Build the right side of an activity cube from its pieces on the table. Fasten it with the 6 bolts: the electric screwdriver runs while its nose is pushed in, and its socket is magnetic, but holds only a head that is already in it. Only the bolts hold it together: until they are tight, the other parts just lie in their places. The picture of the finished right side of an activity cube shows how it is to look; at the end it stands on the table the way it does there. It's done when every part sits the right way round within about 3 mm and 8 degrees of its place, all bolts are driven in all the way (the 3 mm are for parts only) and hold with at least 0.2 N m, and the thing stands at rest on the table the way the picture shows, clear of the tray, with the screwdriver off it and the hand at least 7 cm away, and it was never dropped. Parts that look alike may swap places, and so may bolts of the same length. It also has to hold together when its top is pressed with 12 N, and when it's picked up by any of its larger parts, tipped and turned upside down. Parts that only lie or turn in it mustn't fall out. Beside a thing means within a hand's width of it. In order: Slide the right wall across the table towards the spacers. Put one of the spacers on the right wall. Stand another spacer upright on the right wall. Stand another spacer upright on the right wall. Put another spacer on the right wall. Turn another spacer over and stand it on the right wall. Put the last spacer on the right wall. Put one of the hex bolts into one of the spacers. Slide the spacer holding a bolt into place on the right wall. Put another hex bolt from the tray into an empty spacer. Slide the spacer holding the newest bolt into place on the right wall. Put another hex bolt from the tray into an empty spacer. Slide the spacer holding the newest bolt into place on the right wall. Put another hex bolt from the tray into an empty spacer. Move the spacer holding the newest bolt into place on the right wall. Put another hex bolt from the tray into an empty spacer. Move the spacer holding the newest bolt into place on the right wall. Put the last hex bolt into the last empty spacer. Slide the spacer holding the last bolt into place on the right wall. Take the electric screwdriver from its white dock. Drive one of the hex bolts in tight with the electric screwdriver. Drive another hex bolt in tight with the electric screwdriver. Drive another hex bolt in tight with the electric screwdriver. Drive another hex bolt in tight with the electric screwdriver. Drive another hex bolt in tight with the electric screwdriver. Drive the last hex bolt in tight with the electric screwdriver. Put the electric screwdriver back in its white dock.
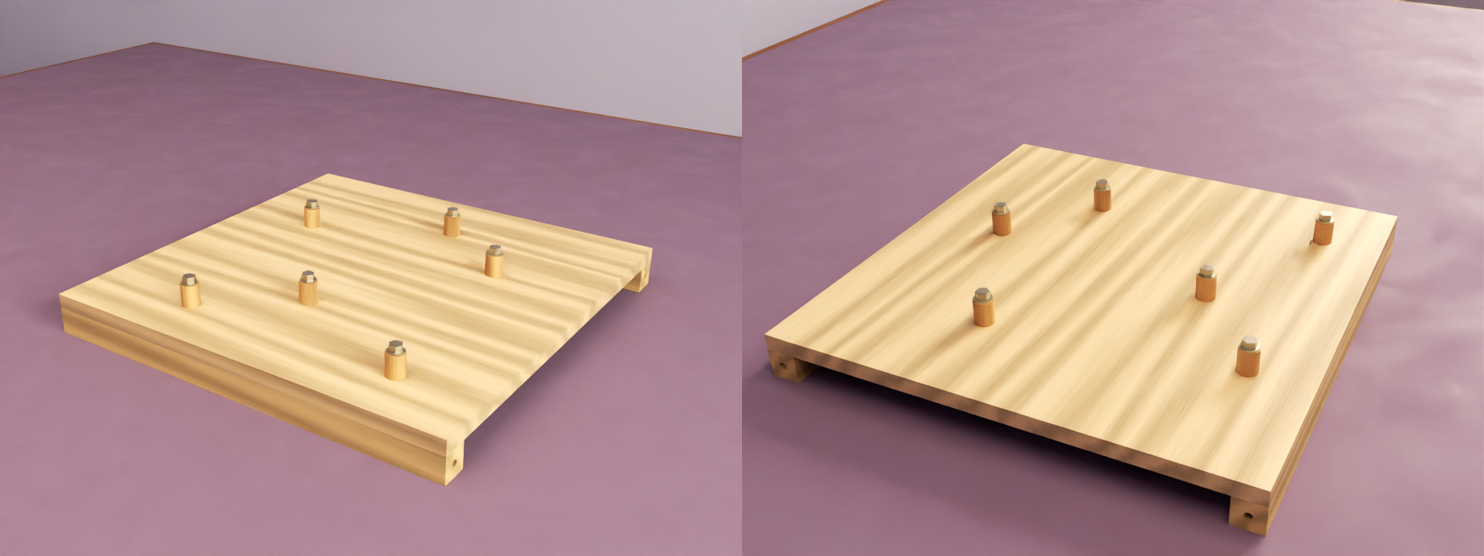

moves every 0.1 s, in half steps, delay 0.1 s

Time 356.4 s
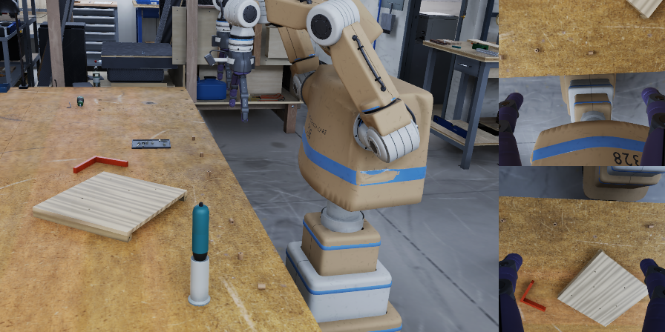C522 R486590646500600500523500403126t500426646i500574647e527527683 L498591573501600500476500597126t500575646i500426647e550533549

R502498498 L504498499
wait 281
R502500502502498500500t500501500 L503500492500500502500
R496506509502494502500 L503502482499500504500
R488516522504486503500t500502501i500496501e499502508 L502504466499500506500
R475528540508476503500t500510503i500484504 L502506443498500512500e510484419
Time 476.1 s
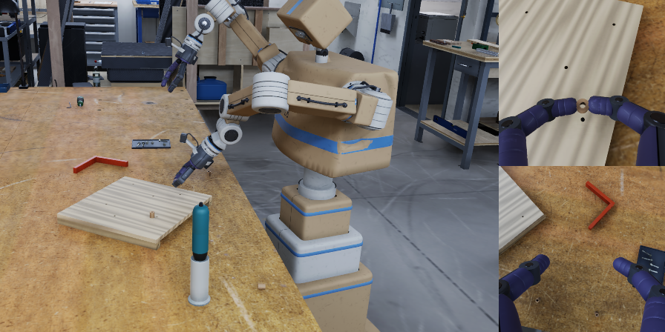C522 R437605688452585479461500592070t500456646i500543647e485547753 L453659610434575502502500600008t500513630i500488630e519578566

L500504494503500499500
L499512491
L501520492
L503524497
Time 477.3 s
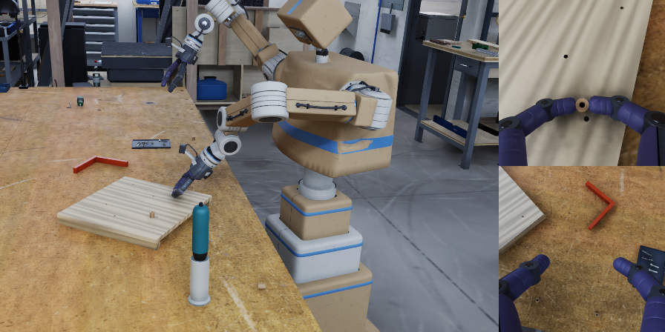C522 R437605688452585479461500592070t500456646i500543647e485547753 L453667609434575502503499600012t500515630i500487630e519584565

Lt500505500i500493500
Li500495501
Li500498501
hold
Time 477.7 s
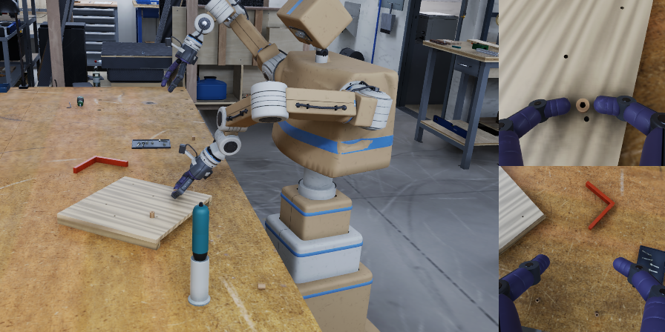C522 R437605688452585479461500592070t500456646i500543647e485547753 L453667609434575502502499600023t500521630i500481631e519584565

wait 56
L503496499
L503488499
L503478499
L506464496505496498500
L510458491510490497500
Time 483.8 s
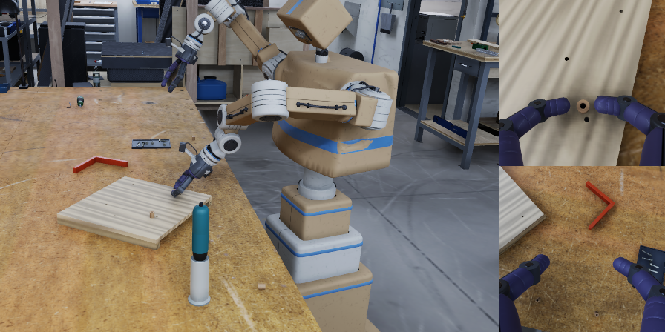C522 R437605688452585479461500592070t500456646i500543647e485547753 L453664608434575502502499600023t500521630i500481631e519581564

L516468478517478493500
L526486465527466489500
L533496455535456485500
L537498452538450484500
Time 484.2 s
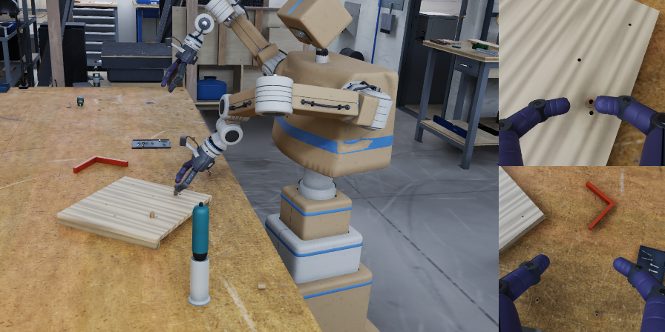C522 R437605688452585479461500592070t500456646i500543647e485547753 L457660603438579503483483597023t500521630i500481631e523580556

L537498450538448484500
L538498448536446483500
L538498448534444483500
L538498448534442483500
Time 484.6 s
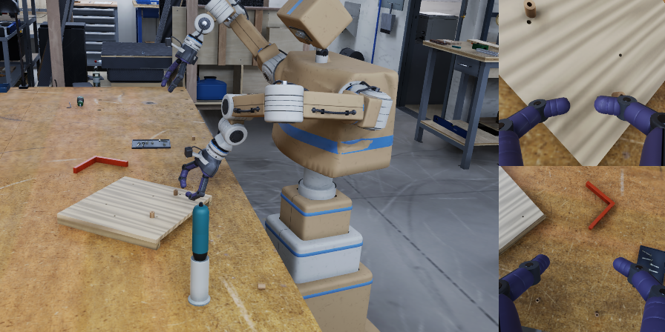C522 R437605687452585479461500592070t500456646i500543647e485547753 L464660593447585503446464576023t500520630i500481631e529581547

L539498446532440482500
L539498446531440484500
L538498448530440483500e528498470
L538498448528438482500
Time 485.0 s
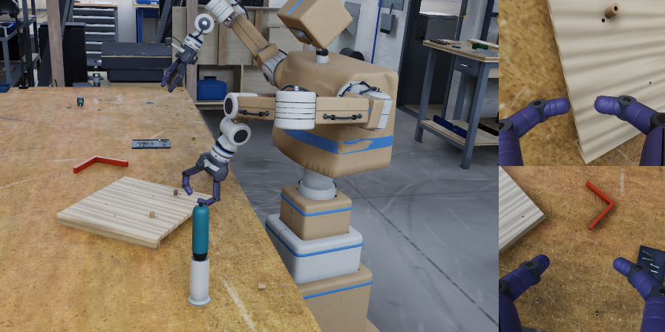C522 R437605687452585479461500592070t500456646i500543647e485547753 L472660582456590503417458537023t500520630i500481631e535582539

L535498449525438484500
L535498449523436483500
L537498450521438482500
L538498448521436484500
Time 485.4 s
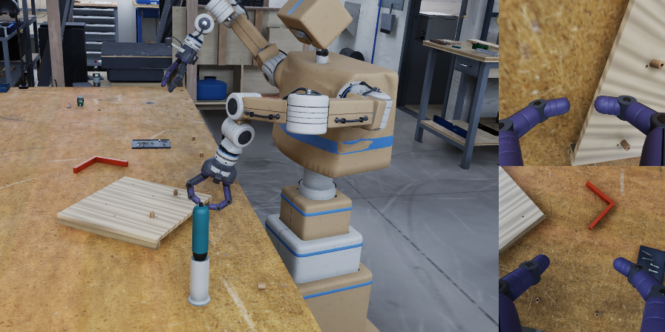C522 R437605687452585479461500592070t500456646i500543647e485547753 L480660571467594502406467488023t500520630i500481631e541582533

L537498450518436485500e523486485
L537498450517436483500
L535496449514436484500e520474492
L538500448512434483500e519474494
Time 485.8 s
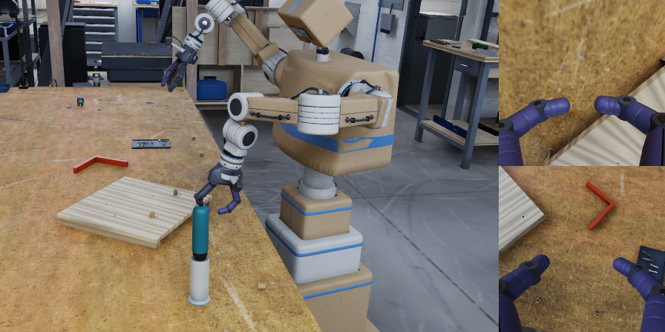C522 R437605687452585479461500592070t500456646i500543647e485547753 L487660560477597502420482443023t500520630i500481631e546579530

L538496448511434483500e517476495
L537494450510434484500e515480495
L537502450508434484500e510486495
L535506449505434485500
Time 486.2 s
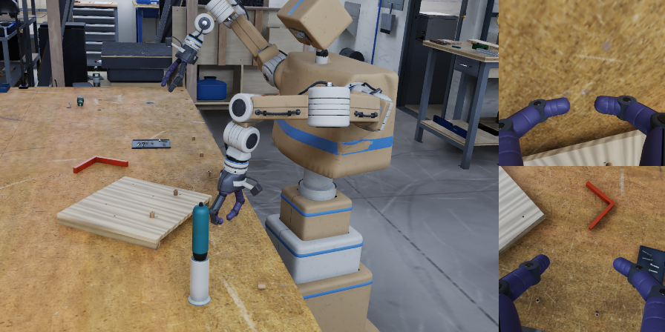C522 R437605687452585479461500592070t500456646i500543647e485547753 L495660549487599501454495411023t500520630i500481631e551575528

L535514449503438486500e505498498
L537522452500446487500
L534524453499462491500
L532526458500476494500
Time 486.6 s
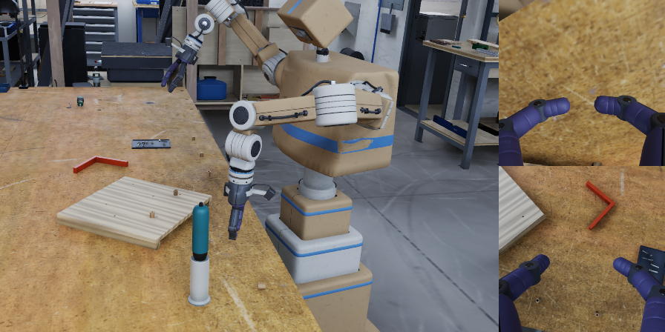C522 R437605687452585479461500592070t500456646i500543647e485546753 L502664538497600500494500400023t500520630i500481631e553576526

L524520468501488498500
L516512480
L508504490
hold
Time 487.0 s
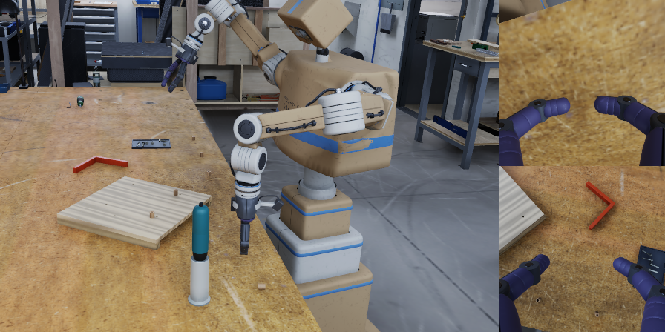C522 R437605687452585479461500592070t500456646i500543647e485546753 L506668532499600501503501400023t500520630i500481631e556578524

hold
hold
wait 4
B500502500
B498511500
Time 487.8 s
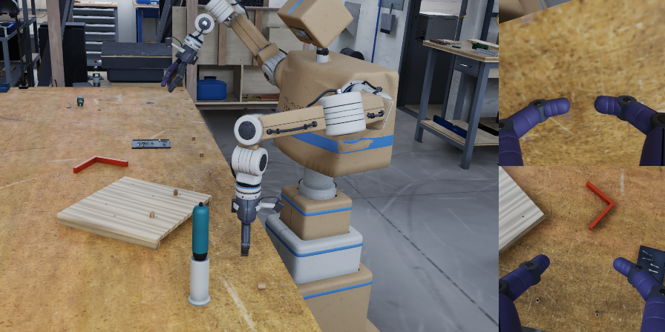C522 R437605687452585479461500592070t500456646i500543647e485546753 L506668532499600500502500400023t500520630i500481631e556578524

B496525500
L506498496500500500500 B494540501
L506500494 B492551501
B491556501
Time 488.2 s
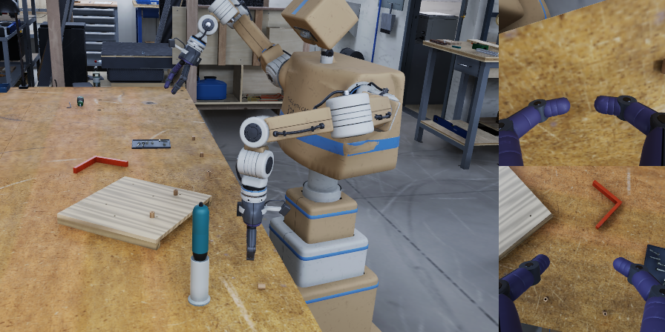C522 R443605677452585479460500592070t500456646i500543647e493546740 L513668522499600500502500400023t500520630i500481631e565578511

B492553501
B493547501
B494535501
L500496506 B497519500
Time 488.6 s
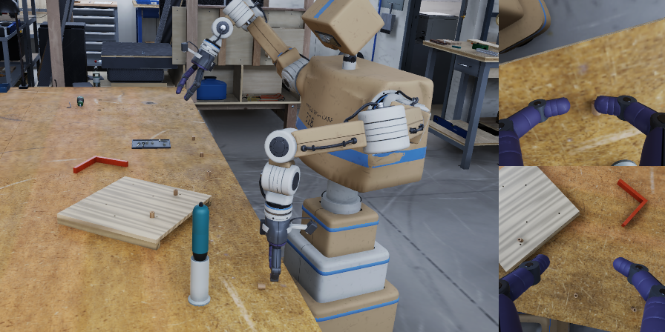C522 R455604658452585479460500592070t500456646i500543647e504547723 L525668503499600500503500400023t500520630i500481631e575578495

hold
hold
hold
hold
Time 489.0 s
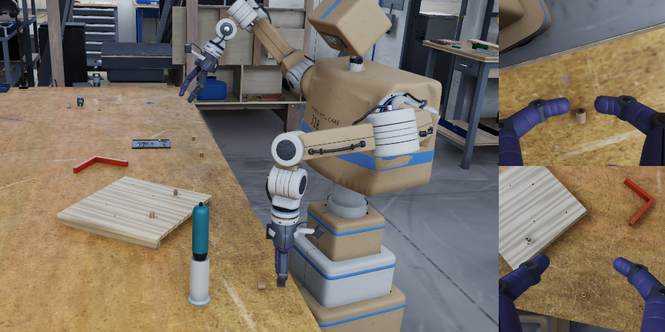C522 R456605657452585479460500592070t500456646i500543647e504547722 L526668502499600500502500400023t500520630i500481631e576578494

hold
hold
hold
hold
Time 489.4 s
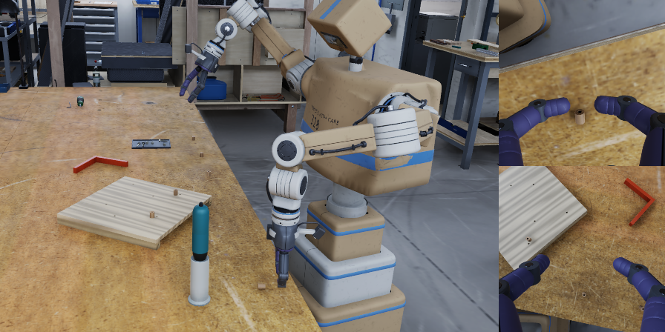C522 R456605656452585479460500592070t500456646i500543647e504546722 L527668501499600500503500400023t500520630i500481631e576578494

hold
hold
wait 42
L495498502
L486498503
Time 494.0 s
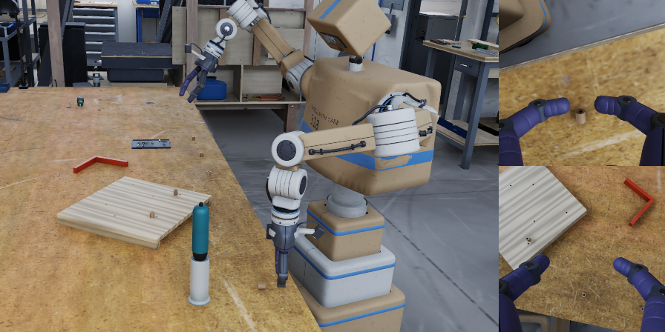C522 R456605656452585479460500592070t500456646i500543647e504546722 L526668501499600500503500400023t500520630i500481631e575578494

L473498505
L462500505
L464510504
L475520504
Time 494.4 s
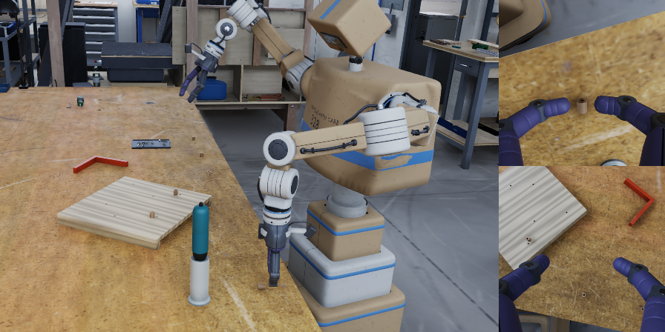C522 R456605656452585479460500592070t500456646i500543647e504546722 L520669502499600500503500400023t500520630i500481631e569579497

L489526502
L497526501
L502522501
L502514501
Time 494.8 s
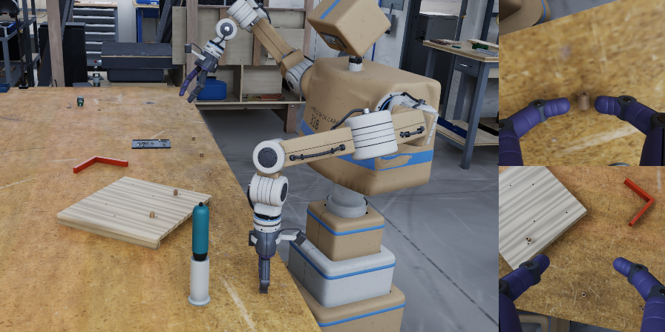C522 R456605656452585479460500592070t500456646i500543647e504546722 L517675502499600500503500400023t500520630i500481631e566583498

L502506501
hold
hold
hold
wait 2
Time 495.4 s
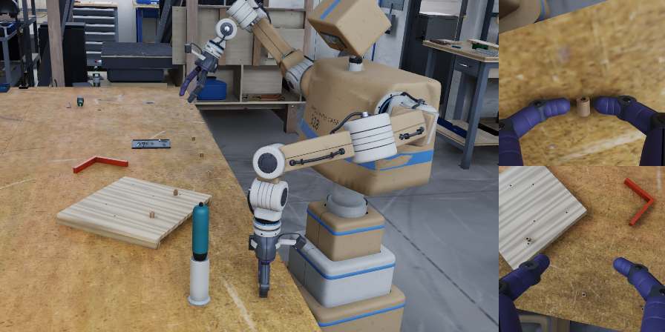C522 R456605656452585479460500592070t500456646i500543647e504546722 L517676502499600500502500400022t500519630i500481630e566583498

Lt500499500
Li500499501
hold
Lt500500501
hold
Lt500499500i500501500
Lt500497499i500504498
Li500505498
hold
Lt500498499i500503499
Lt500498500i500502500
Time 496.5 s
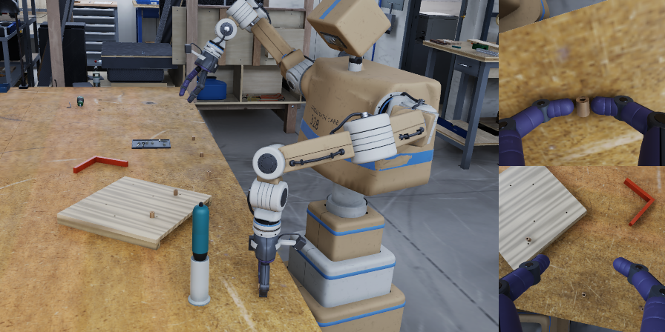C522 R456605656452585479460500592070t500456646i500543647e504546722 L517676502499600500503500400015t500517629i500485629e566583498

Li500502500
Lt500498500i500502500
Lt500498500i500503500
L502498501
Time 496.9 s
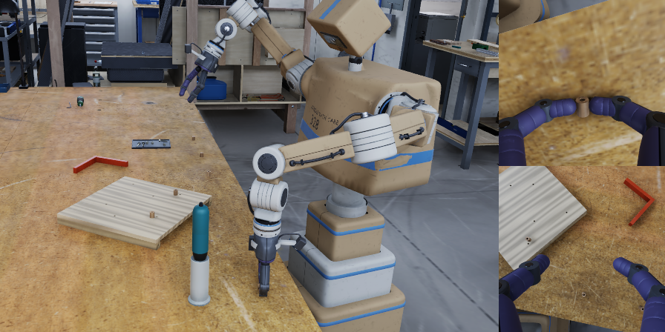C522 R456605656452585479460500592070t500456646i500543647e504546722 L517676502499600500503500400011t500515629i500487628e566583498

L502500501t500498500i500503500
hold
Lt500497500i500503499
L502502501
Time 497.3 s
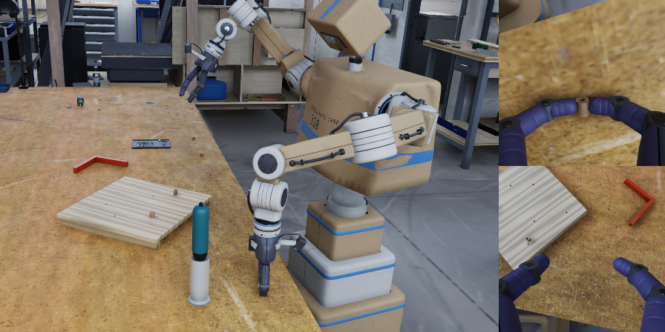C522 R456605656452585479460500592070t500456646i500543647e504546722 L517676502499600500503500400009t500514629i500488629e566583498

Li500504499
hold
hold
L504500501
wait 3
Li500504498
hold
Le505560493
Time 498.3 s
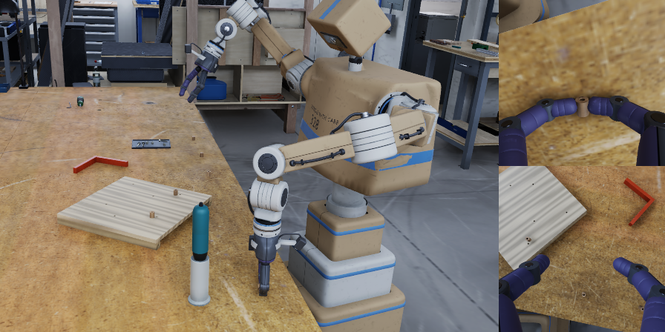C522 R456605656452585479460500592070t500456646i500543647e504546722 L517676502499600500503500400008t500513629i500488629e566583498

hold
L507502498t500497499
hold
hold
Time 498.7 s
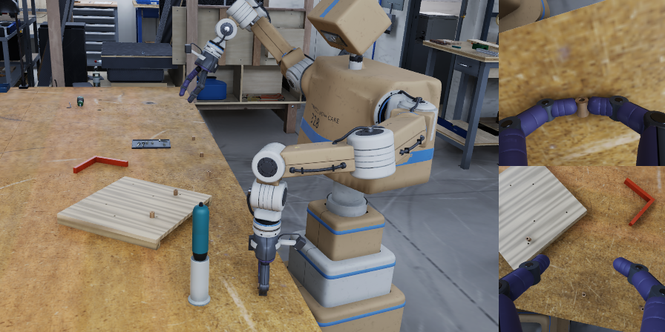C522 R456605656452585479460500592070t500456646i500543647e504546722 L517676502499600500503500400008t500513629i500488629e568591497

L504500499500512500500t500498500i500503499
L504500499500528500500t500499500e494486504
L504500501500552500500i500502499e489470507
L502500501500576500500
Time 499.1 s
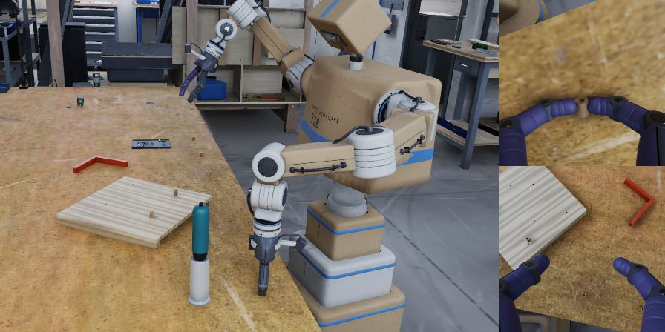C522 R456604656452585479460500592070t500456646i500543647e504545722 L517676502499600500490500401008t500513629i500488629e567587498

L504500501500590500500
L502500501500592500500i500502500
L502500501500594500500t500500501
L502500501500594500500
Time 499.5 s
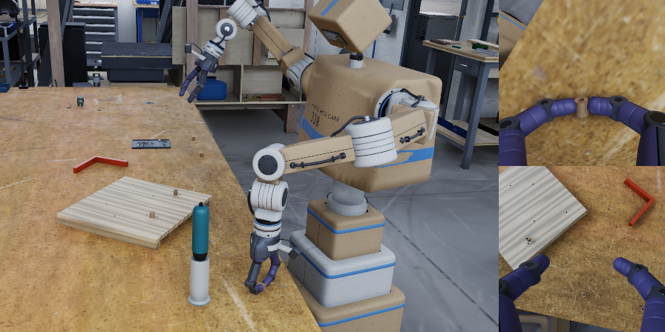C522 R456605656452585479460500592070t500456646i500543647e504545722 L517676502499600501433500426009t500513629i500487630e566584498

L504500501500596500500
L502500501500594500500
L502500501500594500500
L502500501500594500500
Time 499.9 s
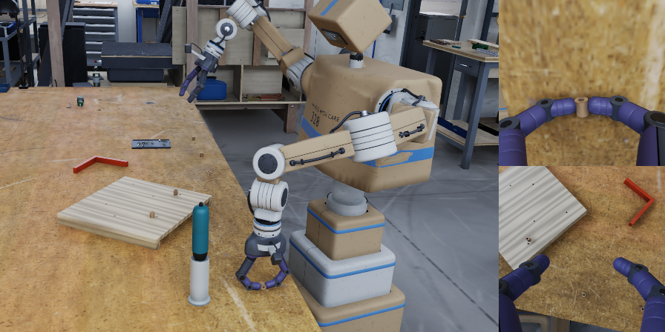C522 R456605656452585479460500592070t500456646i500543647e504545722 L517676502500600501401500484009t500513629i500487630e566582499

L502500501500594500500
L502498501500590500500e493496506
L504496501500572500500
L504492501500546500500
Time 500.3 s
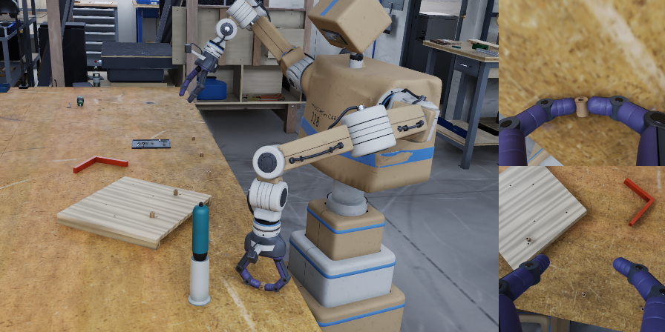C522 R456605656452585479460500592070t500456646i500543647e504546722 L517676502500600501412500547009t500513630i500487630e565580500

L502488501496526505500e506498496
Re497500497 L502486501490514511500
L504490499482510519500
L504496499478512526500
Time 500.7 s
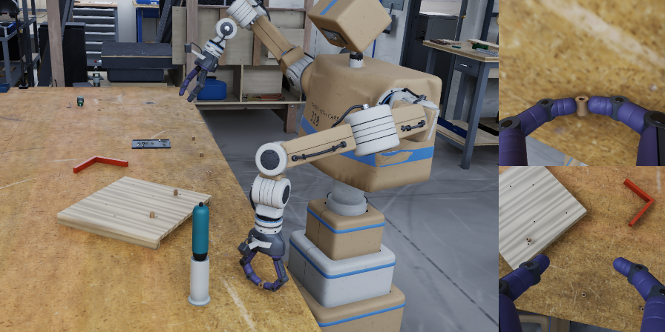C522 R456605656452585479460500592070t500456646i500543647e504546722 L518674502495600496422499562009t500514630i500488630e569580497

L501494503473516533500
L501498503469516533500e533516480
Re497500497 L502498501467516533500
L503498499467514533500e516522491
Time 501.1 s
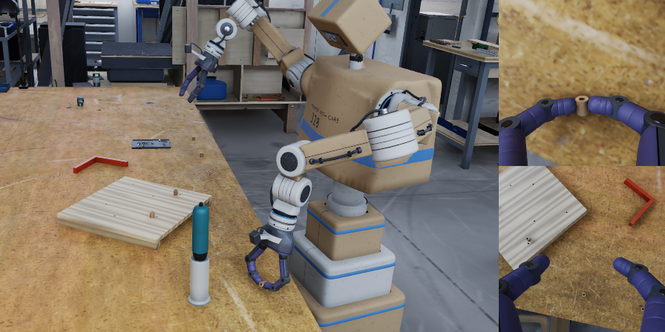C522 R456604656451585479460500592070t500456646i500543647e504545722 L517673502472593478430496571009t500514630i500488630e577582493

L504502501468514529500
L499494502472512524500e503524497
L502498501481508517500
L504504499488504510500e506528496
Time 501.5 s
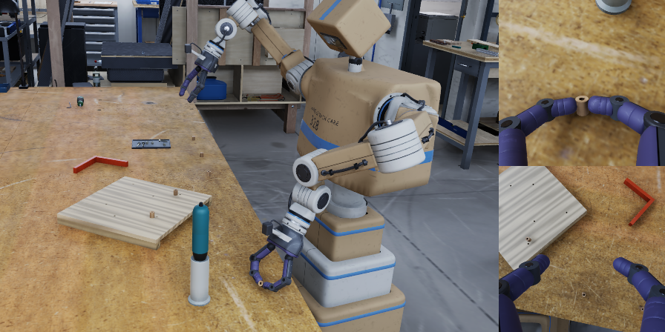C522 R456604656452585479460500592070t500456646i500543647e504545722 L517673502453580463437499578009t500514630i500488630e579586491

L506508502
L503504503
L504500506
L507502505
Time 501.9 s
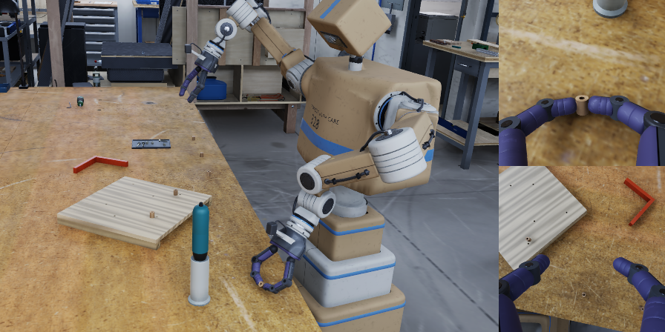C522 R456605656452585479460500592070t500456646i500543647e504546722 L517675502450577461438500579009t500514630i500488630e579589491

L507500505
L507500505
L507500505
L507500505
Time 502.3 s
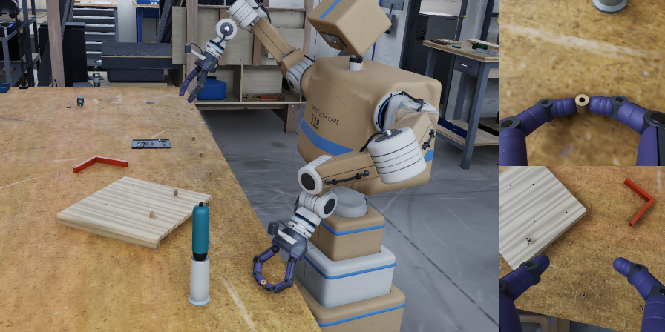C522 R456605656452585479460500592070t500456646i500543647e504546722 L518675503450577461438500579009t500514630i500488630e579589491

L507500505i500501500
Lt500501500i500499500
Lt500503500i500497500
Lt500505500i500496499
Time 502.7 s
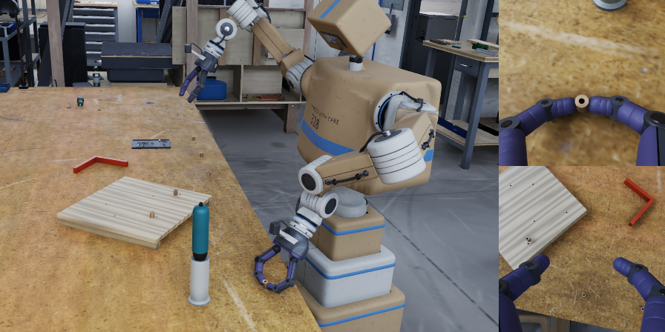C522 R456605656452585479460500592070t500456646i500543647e504546722 L519675503450577461438500579011t500514630i500487631e578589491

Li500496500
Lt500504501
hold
Lt500503502
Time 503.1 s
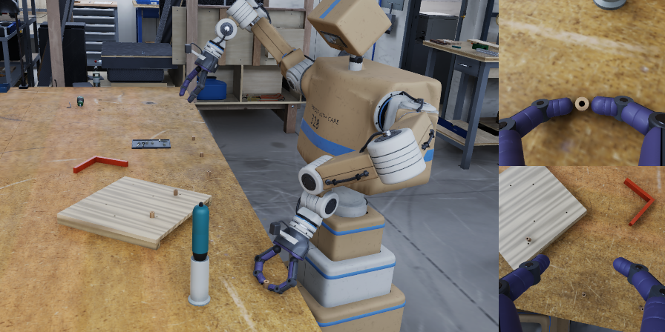C522 R456605656452585479460500592070t500456646i500543647e504546722 L519675503450577461438500579018t500518629i500483630e578589491

Lt500503502
L499498502499500502500
L499498502495500507500t500503502
L500496500489500513500
L500496500485500518500
L500496500484500520500
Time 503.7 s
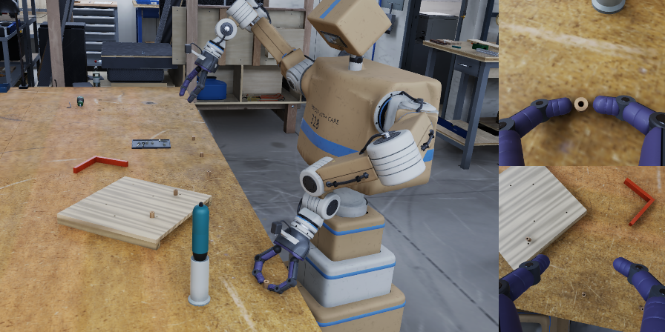C522 R456605656452585479460500592070t500456646i500543647e504546722 L519675503446572457438500579021t500520631i500483630e578592492

L502496501491500514500
L502496501495500507500
Lt500499500
Lt500498499
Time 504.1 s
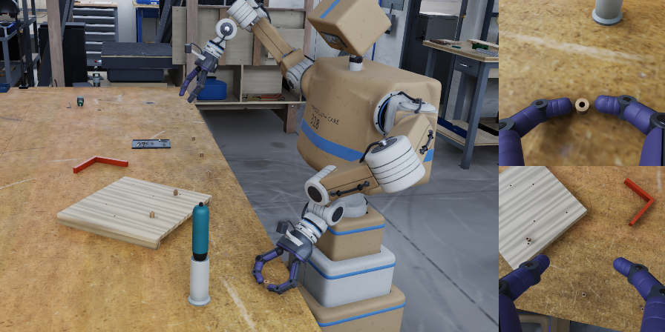C522 R456605656452585479460500592070t500456646i500543647e504546722 L519675503440565453438500579022t500521631i500483630e578594492

hold
hold
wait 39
L501496503504496495500e495512502
L500496500510490489500
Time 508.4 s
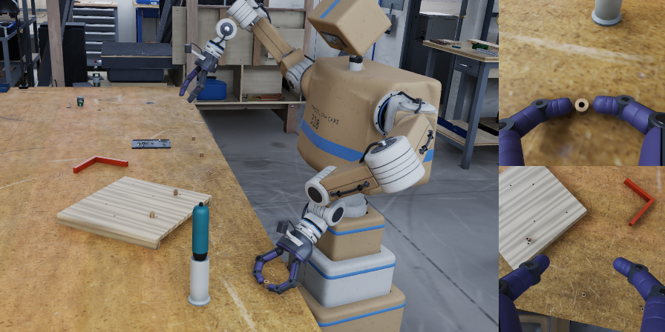C522 R456605656452585479460500592070t500456646i500543647e504546722 L518675503441566453438500578020t500519630i500483630e578595492

L503496499512486485500
L503496499512484485500
hold
L500498500502494494500
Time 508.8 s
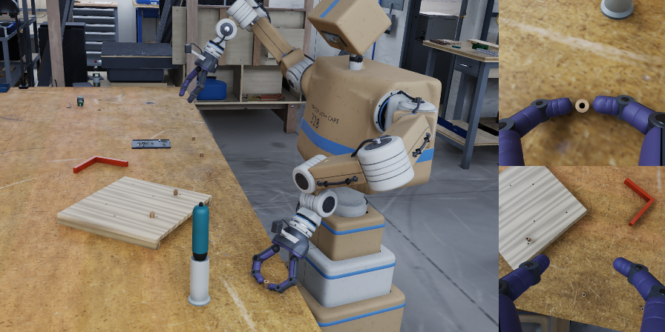C522 R456605656452585479460500592070t500456646i500543647e504546722 L519675503451574454431499572020t500519630i500483630e574594494

L502498501
L502496501500500500500t500495499i500503500
Lt500498499i500502499
Lt500497498i500505498
